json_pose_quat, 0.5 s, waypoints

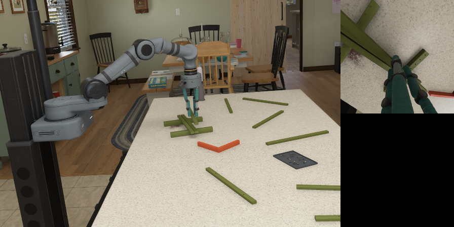R 636 251 86, 0 0 -100, 99 16 0, 27. Base. Camera 723 -1667 631, -10 96 -27, 99 8 -8
{"arm": {"position": [0.636, 0.251, 0.086], "rotation": [0.001, 0.647, 0.763, 0.000], "gripper": 0.027}, "base": [0.000, 0.000, 0.000]}

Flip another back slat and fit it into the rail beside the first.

{"arm": {"position": [0.641, 0.253, 0.076], "rotation": [0.004, 0.607, 0.795, -0.001], "gripper": 0.000}}
